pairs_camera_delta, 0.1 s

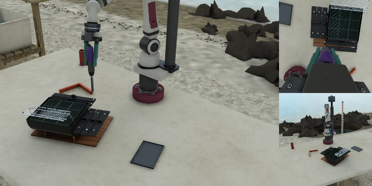R -214 -130 1374, -8 97 24, -97 -13 21, 29. Camera 839, 1 -87 -49

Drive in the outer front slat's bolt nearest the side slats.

position x=+2 y=-4 z=+8 rotation rx=+0.7 ry=+0.0 rz=-0.1 grip=-29
